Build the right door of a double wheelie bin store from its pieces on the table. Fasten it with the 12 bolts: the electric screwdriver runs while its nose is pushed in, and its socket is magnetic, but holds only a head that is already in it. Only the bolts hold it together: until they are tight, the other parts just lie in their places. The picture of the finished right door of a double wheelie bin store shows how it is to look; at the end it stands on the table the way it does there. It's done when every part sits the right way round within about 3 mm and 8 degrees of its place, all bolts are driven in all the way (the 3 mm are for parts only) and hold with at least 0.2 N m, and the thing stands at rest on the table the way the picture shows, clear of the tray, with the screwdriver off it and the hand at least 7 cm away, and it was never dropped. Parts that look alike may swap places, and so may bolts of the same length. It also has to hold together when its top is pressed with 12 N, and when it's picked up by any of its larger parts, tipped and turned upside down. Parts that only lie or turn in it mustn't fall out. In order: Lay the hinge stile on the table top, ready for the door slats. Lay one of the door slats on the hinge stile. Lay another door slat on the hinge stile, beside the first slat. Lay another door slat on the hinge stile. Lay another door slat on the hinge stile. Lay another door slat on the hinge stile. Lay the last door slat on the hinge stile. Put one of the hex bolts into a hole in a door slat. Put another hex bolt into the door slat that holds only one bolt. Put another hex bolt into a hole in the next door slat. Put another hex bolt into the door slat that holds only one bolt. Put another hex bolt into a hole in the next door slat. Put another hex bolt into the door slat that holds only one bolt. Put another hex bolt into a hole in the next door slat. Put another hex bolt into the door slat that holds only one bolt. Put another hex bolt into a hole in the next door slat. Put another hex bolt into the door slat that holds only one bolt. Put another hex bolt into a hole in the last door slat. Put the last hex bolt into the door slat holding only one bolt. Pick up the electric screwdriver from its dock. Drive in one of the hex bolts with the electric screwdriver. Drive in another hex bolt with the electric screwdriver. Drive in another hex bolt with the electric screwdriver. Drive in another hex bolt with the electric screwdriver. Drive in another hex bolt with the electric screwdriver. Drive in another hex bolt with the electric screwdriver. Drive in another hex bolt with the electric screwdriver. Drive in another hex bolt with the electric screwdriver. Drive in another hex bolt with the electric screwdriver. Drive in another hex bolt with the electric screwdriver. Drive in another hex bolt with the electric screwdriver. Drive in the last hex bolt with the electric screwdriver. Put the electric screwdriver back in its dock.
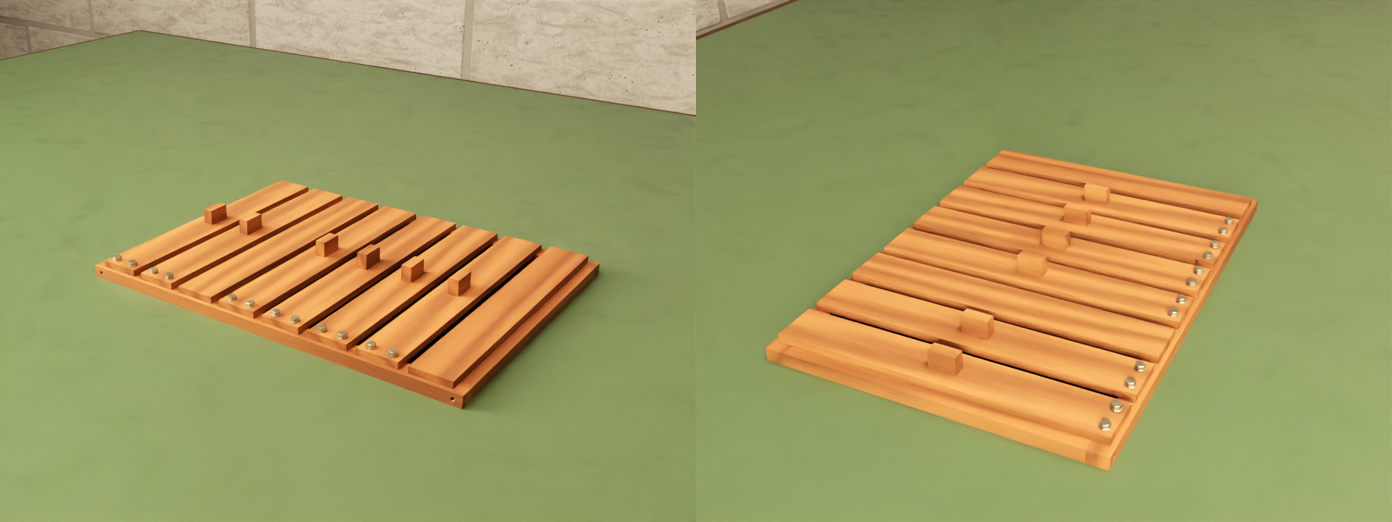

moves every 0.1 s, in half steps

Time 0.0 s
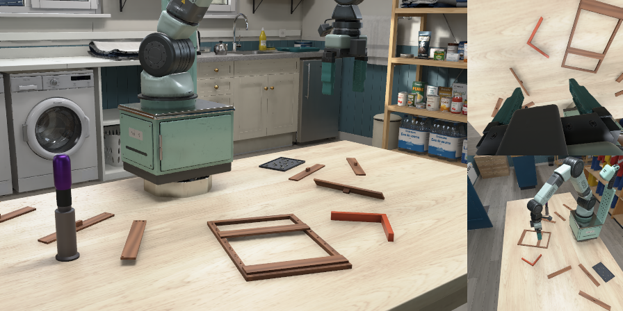C513 R566542581500600500421499439094e501447614

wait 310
R500500500500500500460
R496506498500496500460
R488516493500492500460
R477534487500482500467
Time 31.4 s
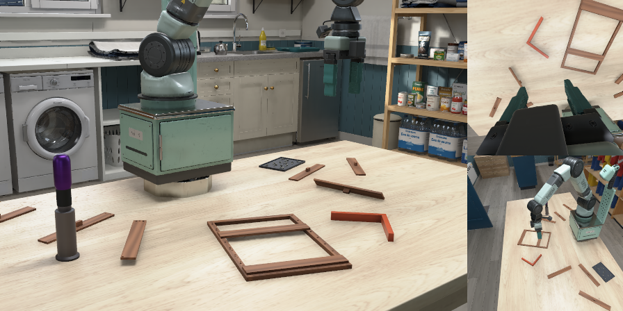C513 R565544581500600500423499436068e500447613

R465552478500472500500
R458562470500466500500
R452568461500464500500
R448570461500462500500
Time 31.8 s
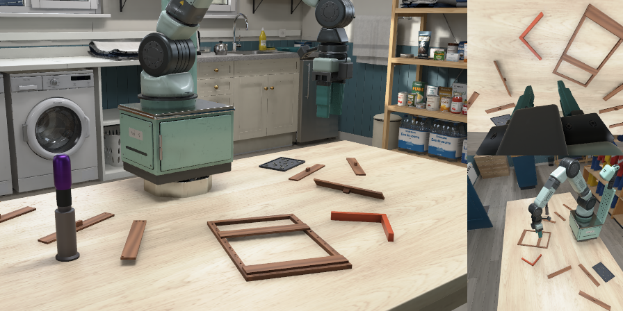C513 R556557574500600500440500420049e500449607

R444570465500462500500
R446572465500462500500
R450574465500462500500
R452574463500464500500
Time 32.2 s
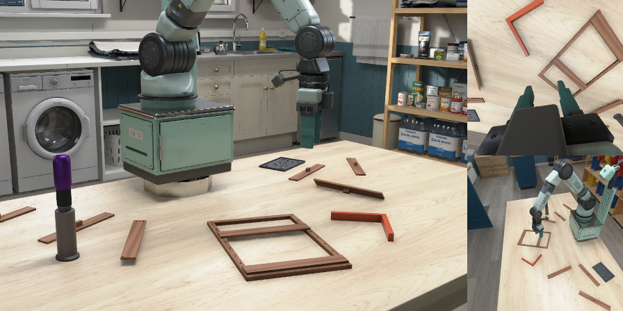C513 R544573566500600500466500406049e500454597

R450572463500464500500
R448574463498462500500
R452576465498464500500
R450580465500464500500
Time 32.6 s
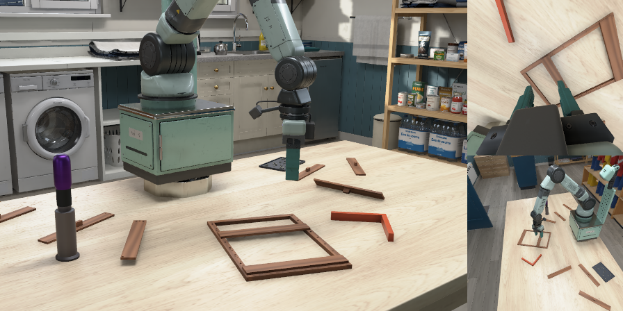C513 R534590559500600500494500400049e499462584

R450578467500464500500
R452572469500464500500
R454566469500466500500
R463554474498474500500
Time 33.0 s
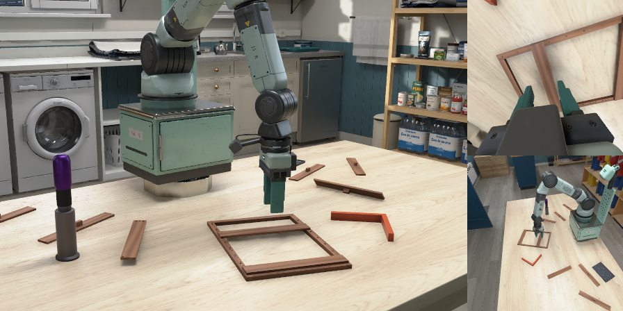C513 R523606551500600501521501402049e497473571

R477536483498484500500
R488518491500492500500
R494506496
hold
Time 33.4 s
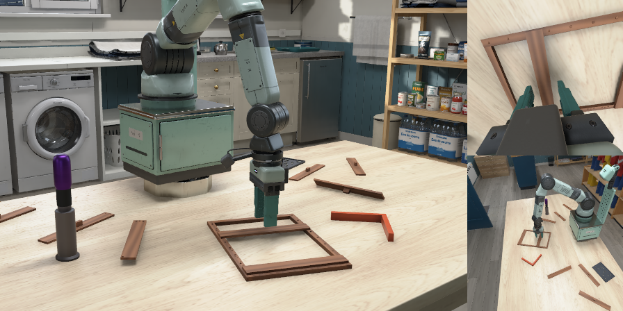C513 R520611549500600500529500404049e496477568

hold
hold
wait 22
R500504500500500500494
R500512500
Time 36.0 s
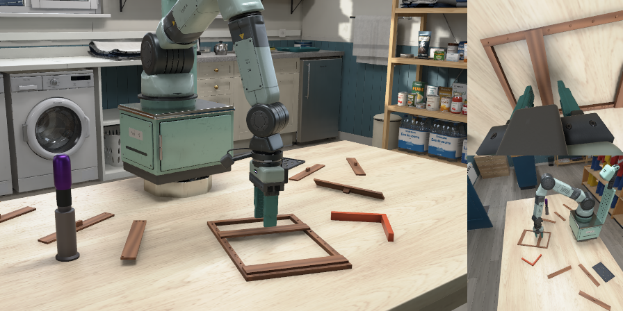C513 R519611549500600500529500404049e496477568

R498520502500502500500
R498528502
R500528502
R500524502
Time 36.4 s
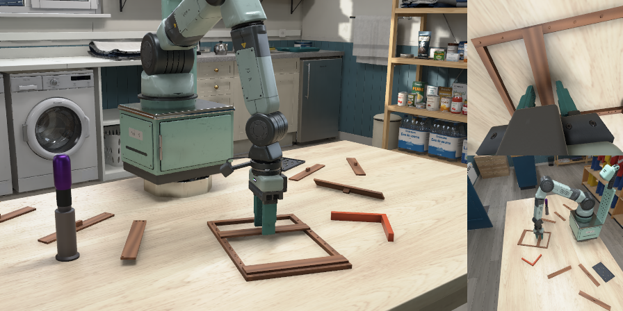C513 R519617549500600501528501404043e498482566

R500512500
R500506500
hold
hold
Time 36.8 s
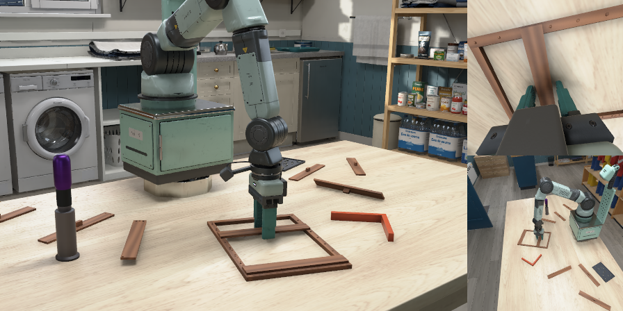C513 R519619549500600500528500404043e499483566

R500500500500500500460
R500500500500500500460
R500500500500500500460
R500500500500500500468
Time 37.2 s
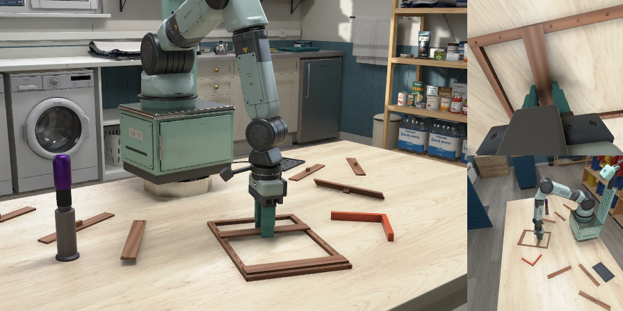C513 R519619549500600500528500404029e499483566

hold
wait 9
R500496500
R498490500
R498480500
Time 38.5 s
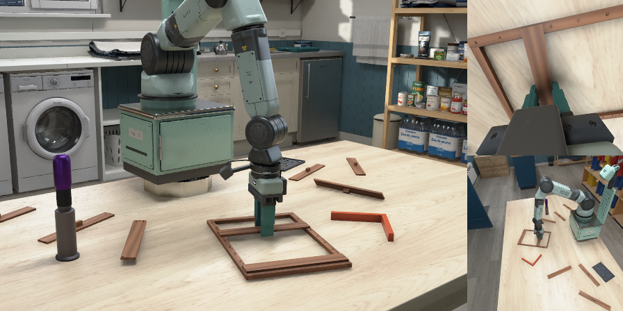C513 R519617549500600501528501404029e498482566

R498470500
R498464502498498500500
R496466506500492500500
R493474514500482500500
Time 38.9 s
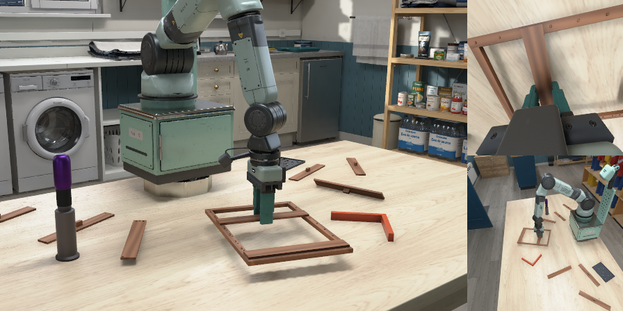C513 R518610550500600501532501405029e496477568

R489482519500468500500
R485488523500460500500
R480490527500456500500
R480492529500454500500
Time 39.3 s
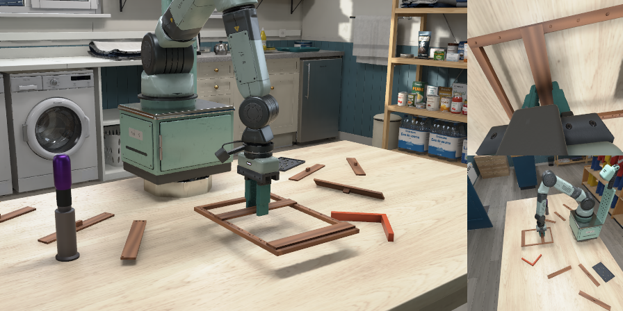C513 R515608556500600500560500420029e493472570

R480496531500452500500
R482498531500452500500
R484500527500454500500
R482504527500452500500
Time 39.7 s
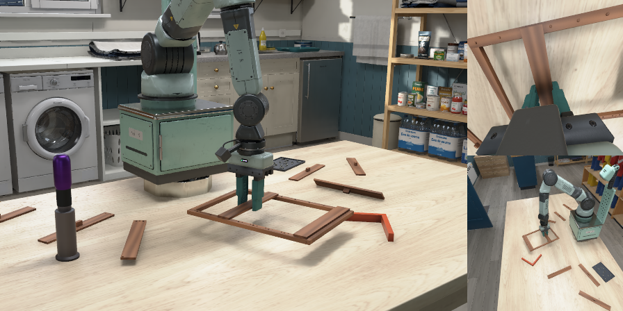C513 R511607562500600501585500447029e493470571

R482508529500452500500
R482510531500454502500
R484514529500456502500
R487514523500464500500
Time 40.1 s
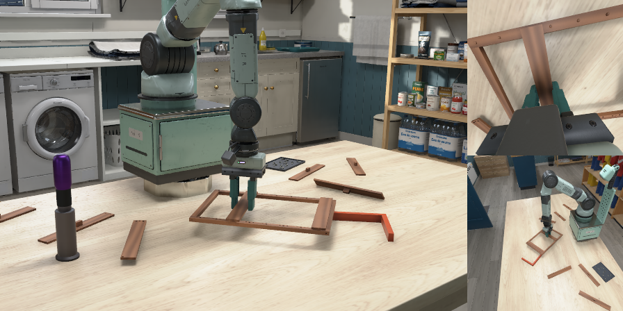C513 R507610569499600501598501480029e499471575

R491510514500476500500
R496504508500486500500
hold
hold
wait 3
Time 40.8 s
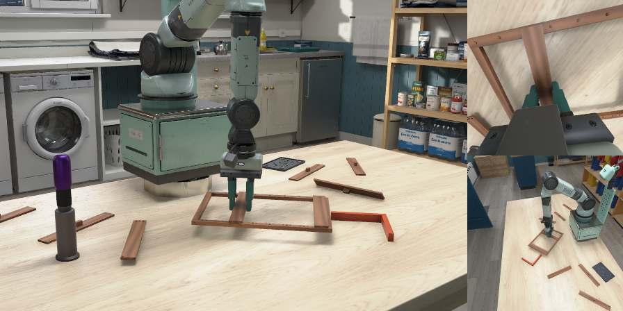C513 R506611570499600501599501488029e503472577

hold
hold
R500500500500498498500
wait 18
R500502498
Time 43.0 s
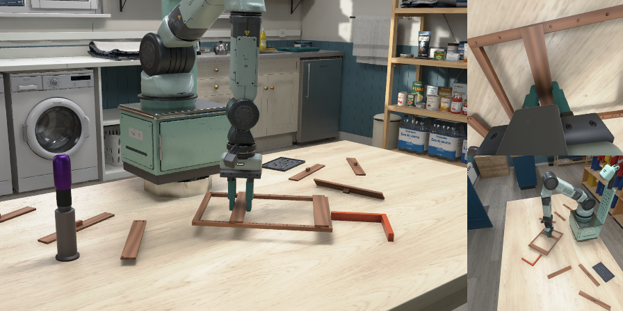C513 R506611570500600501599500489029e503472576

R500506498498500500500
R500512500
R498518500
R500522498
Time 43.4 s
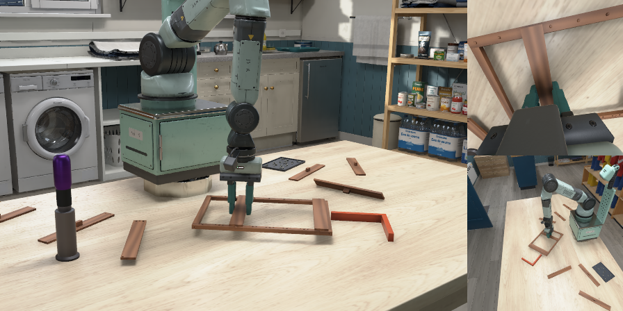C513 R506614570500600500599501489029e507475578

R500522500
R500518500
R504512500
R504506498
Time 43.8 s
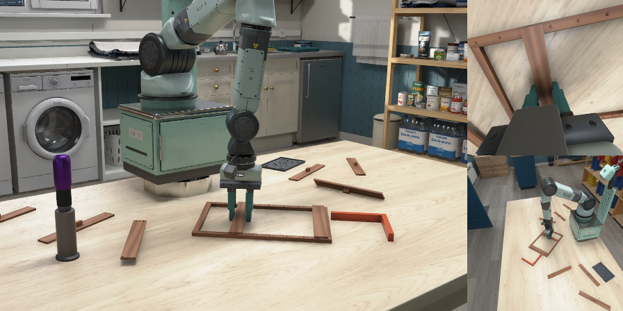C513 R506618570499600501599501489029e511479578

R504502496
R504500498
R504500500
R504500500
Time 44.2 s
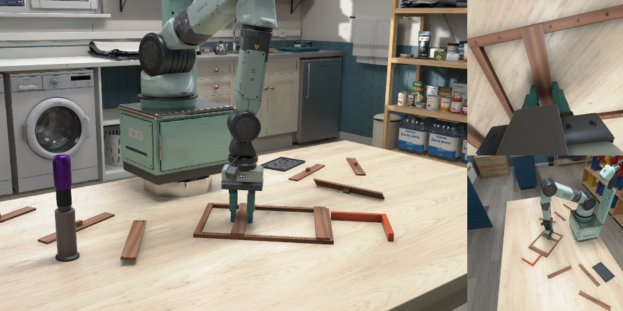C513 R507619569500600500599501489029e511479578

hold
hold
R500500500
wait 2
R500500500500500500515
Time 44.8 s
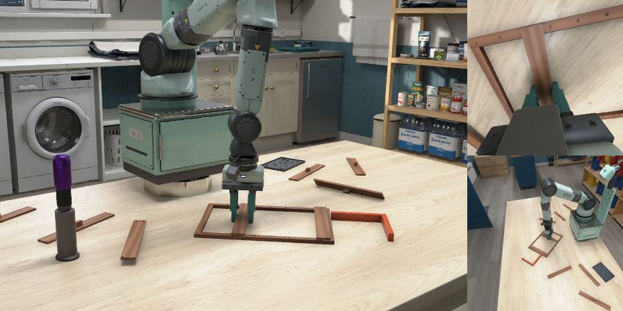C513 R507619569500600500599500489029e511479578

hold
hold
hold
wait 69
R500496500
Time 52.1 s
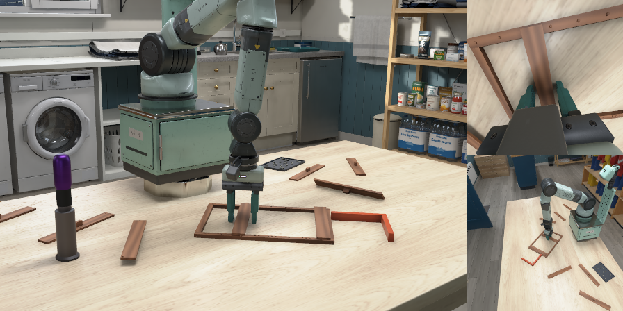C513 R507619569500600500599500489044e511479578

R500490500
R496478498500502500500
R492466494502506500500
R477460483502516500488
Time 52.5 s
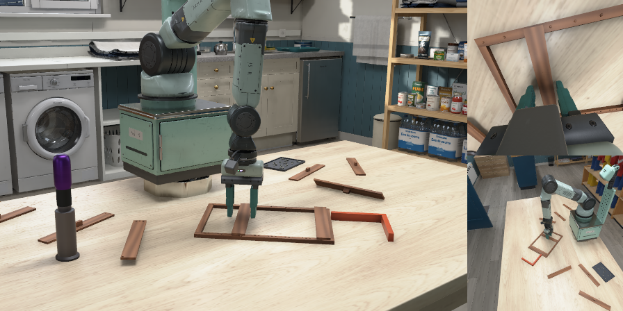C513 R507614569500600501599501487044e505475576

R456460467504530498500
R436466458506542498500
R423474452506552498500
R414484455506558496500
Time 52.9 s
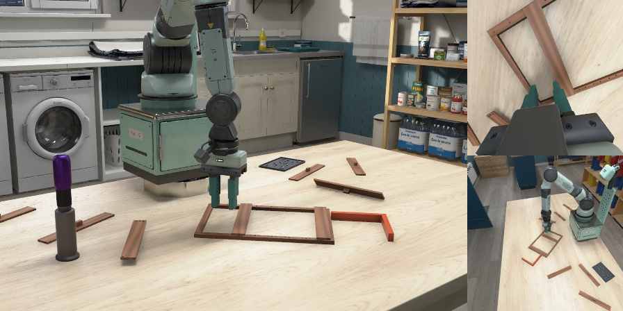C513 R494606560501600504591501458032e478469566

R410494461506560494500
R410500467506558494500
R404500469504558494500
R397498474504558494500
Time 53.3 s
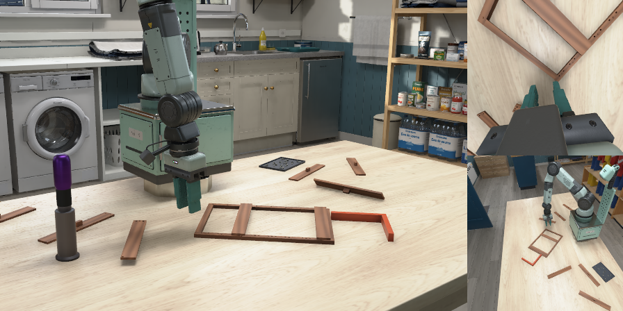C513 R474605552508600506563500423032e450469563

R399498482504556494500
R398500490502556494500
R400502498502556494500
R398500504502558494500
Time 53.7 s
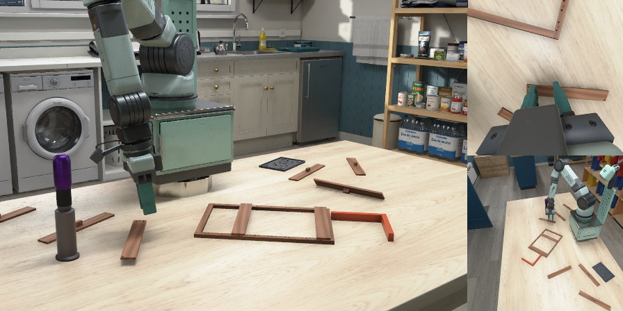C513 R451605550515599504525500403032e426471568

R399498508500558494500
R403498513498556494500
R405502519498554494500
R409510523498552494500
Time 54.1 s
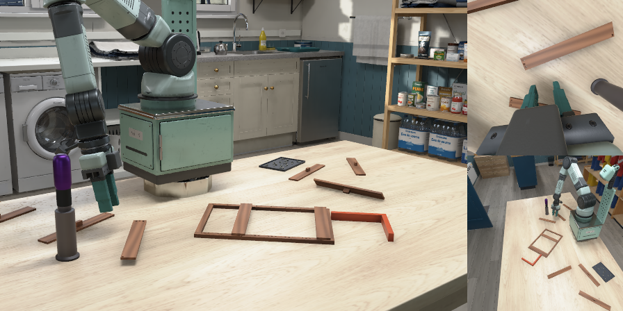C513 R429605553520598496481500402032e406472581

R416518527498550494500
R428520528498544494500
R453516519498528496500
R471510512500516500500
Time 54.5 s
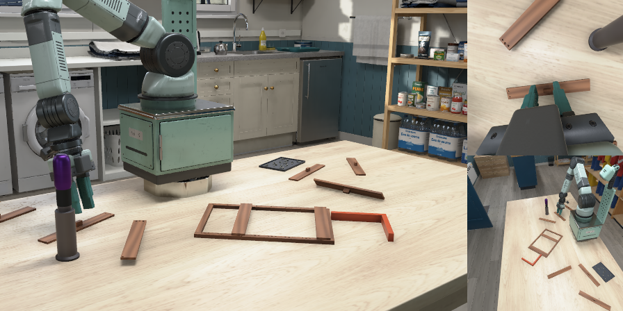C513 R415609558522597488452500412032e393476591

R488504505
hold
R500500500500500500500
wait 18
R500502500500500500496
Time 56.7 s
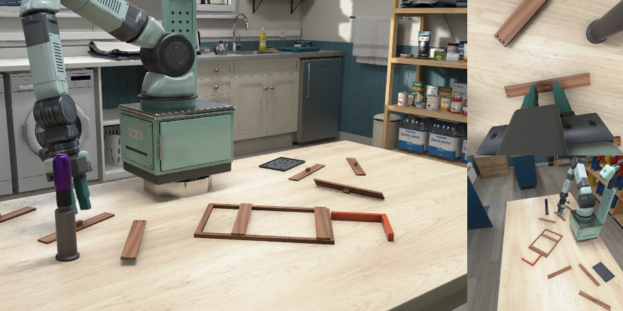C513 R413610558521597488450500414032e393476591

R500510500
R500518502
R500524502500502500500
R500528500
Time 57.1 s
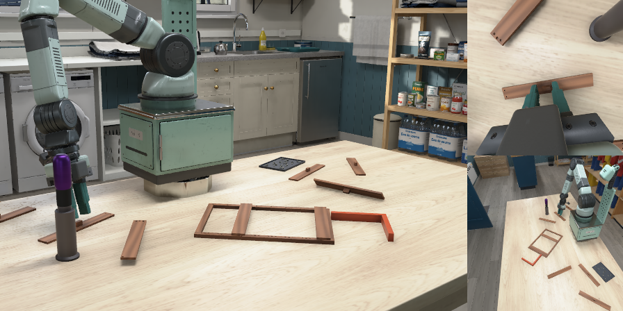C513 R413613559521597488449500414028e392479589

R500522498
R500516498
hold
R500502500
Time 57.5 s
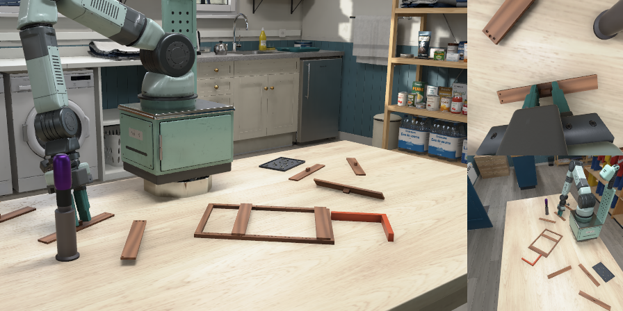C513 R413617558521597488449500414028e392482587

R500500500500500500494
hold
hold
R500500500500500500494
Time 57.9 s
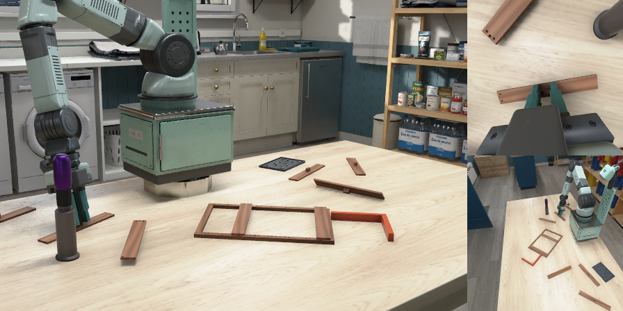C513 R413617558521597488449500414022e392482587

hold
R500500500500500500494
hold
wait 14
R500498500
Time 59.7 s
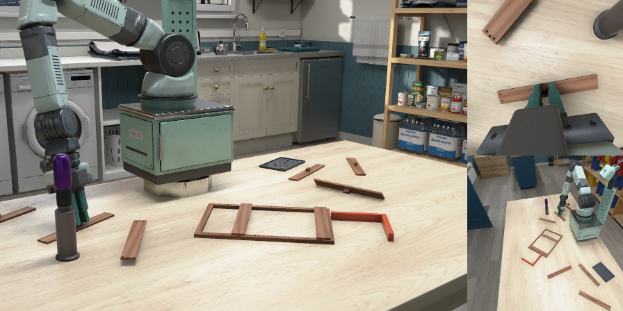C513 R413617558521597488449500414017e392482587

R500492500
R500482500
R504468500502504500500
R512456499506510498500
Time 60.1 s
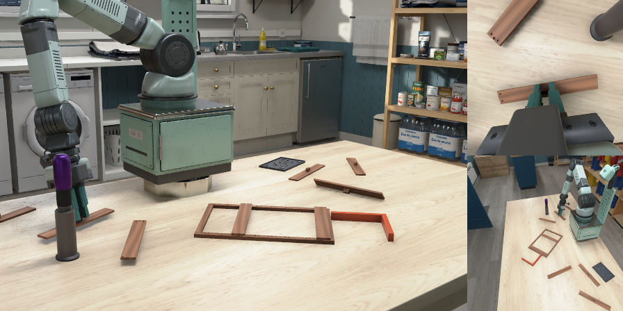C513 R413613558521597488448500415017e393478589

R528446496516524497500
R543444490526536495500
R553450489532544498500
R559458489536550500500
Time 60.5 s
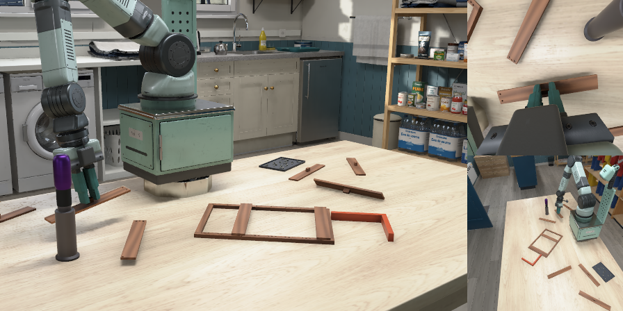C513 R422601557521598500428515432017e405468586

R560470493536552504500
R562480495533552510500
R560490499531552514500
R560496499529552518500
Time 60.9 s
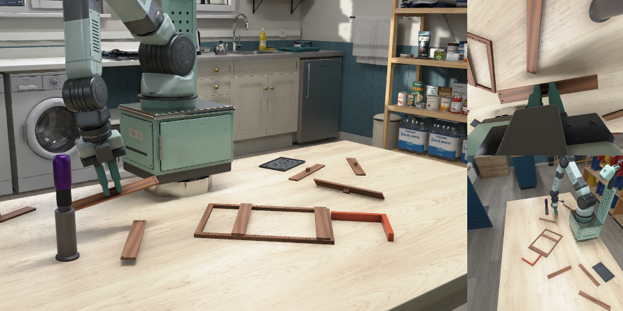C513 R435596556517597517407522470017e424464576

R560500501527552524500
R560500503523552525500
R562500505518554529500
R560500507514554531500
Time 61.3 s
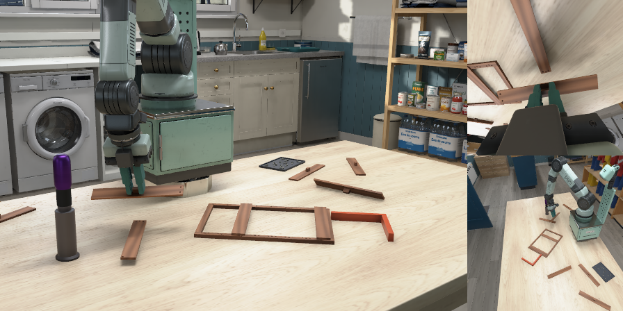C513 R449596557508595529401505512017e446464568

R559500511508554533500
R555500513504552534500
R553500513498552534500
R553500515494554532500
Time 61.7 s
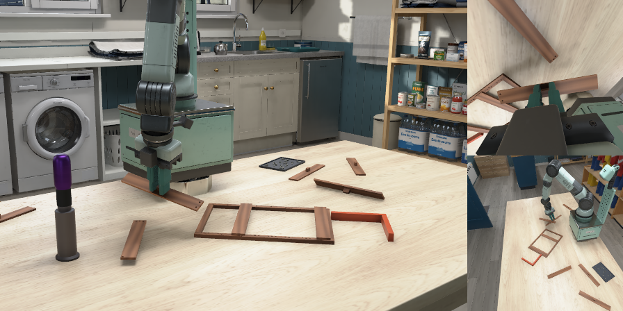C513 R461596559496595531416480551017e470464568

R553502515488554531500
R553504519486552531500
R553506523480554529500
R551506525477554525500
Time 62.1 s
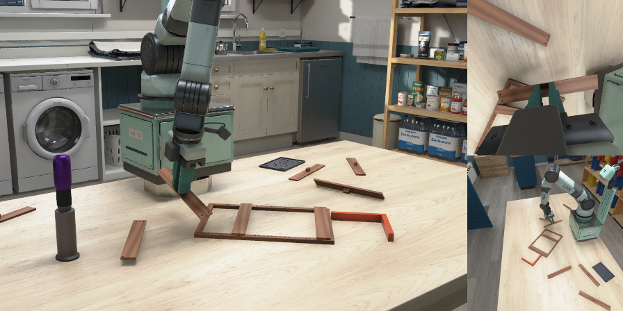C513 R473597563485596524450472582017e491465576

R549512525473552521500
R547522525471554518500
R541534524471552514500
R539542524471548510500
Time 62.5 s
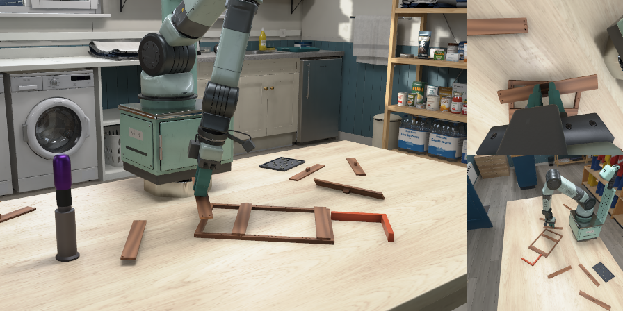C513 R483602569478597511490487599017e508468585

R527542520476536507500
R519538513482526503500
R510526507492512502500
R502516502498504500500
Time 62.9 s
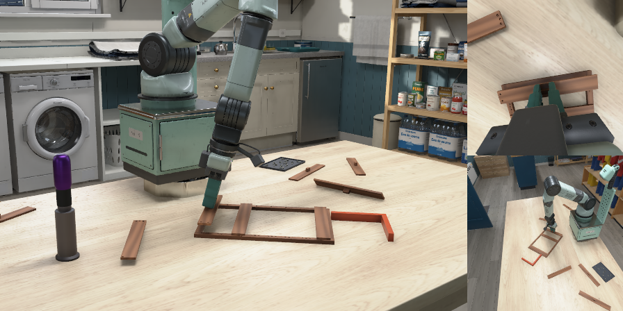C513 R487610572476597502511501599017e515475586

R500508500
hold
hold
hold
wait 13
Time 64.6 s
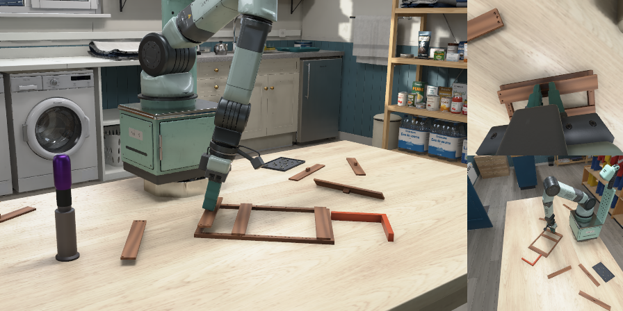C513 R487611572476597502511501599017e515475585

R500504498
R500510498
R500514498502500500500
R502512498
